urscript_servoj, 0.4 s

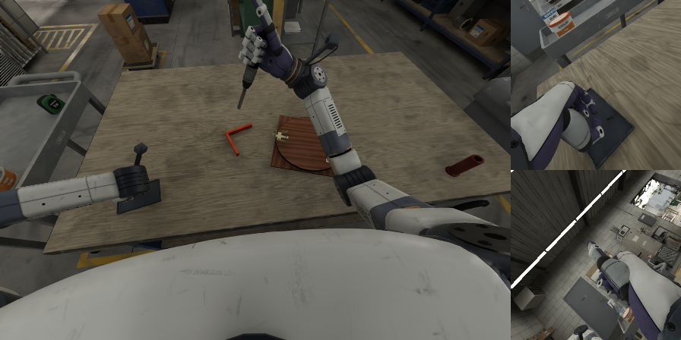R joints 37 17 -19 93 135 -53 15, 527 -33 428, -53 76 38, 84 43 33, 0, tips 67 94 80, 22 35 63, 5 32 58, -11 29 54, -27 35 66. L joints 70 67 -108 126 31 -95 157, 415 369 32, 22 -1 -97, -15 -99 -2, 0, tips 17 -38 106, 18 -57 108, 6 -44 74, -10 -40 66, -21 -39 59. Torso joints 668. Base. Camera 116 -9 602, 49 -6 -87, -13 -99 0
servoj([0.6382, 0.2954, -0.3394, 1.6151, 2.3617, -0.9187, 0.2674]) # right
rq_move(255) # right
set_thumb([0.067, 0.094, 0.080]) # right
set_index([0.022, 0.035, 0.063]) # right
set_middle([0.005, 0.032, 0.058]) # right
set_ring([-0.011, 0.029, 0.054]) # right
set_little([-0.027, 0.035, 0.066]) # right
servoj([1.2257, 1.1689, -1.8834, 2.1988, 0.5493, -1.6570, 2.7337]) # left
rq_move(255) # left
set_thumb([0.017, -0.038, 0.106]) # left
set_index([0.018, -0.057, 0.108]) # left
set_middle([0.006, -0.044, 0.074]) # left
set_ring([-0.010, -0.040, 0.066]) # left
set_little([-0.021, -0.039, 0.059]) # left
set_torso([0.668])
set_base([0.000, 0.000, 0.0000])

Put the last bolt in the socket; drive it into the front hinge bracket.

servoj([0.6399, 0.2964, -0.3401, 1.6166, 2.3605, -0.9190, 0.2670]) # right
set_thumb([0.064, 0.096, 0.080]) # right
set_index([0.022, 0.036, 0.061]) # right
set_middle([0.005, 0.036, 0.056]) # right
set_ring([-0.011, 0.031, 0.051]) # right
set_little([-0.028, 0.037, 0.063]) # right
servoj([1.1996, 1.1252, -1.8816, 2.1330, 0.5397, -1.6285, 2.7401]) # left
set_thumb([0.017, -0.038, 0.107]) # left
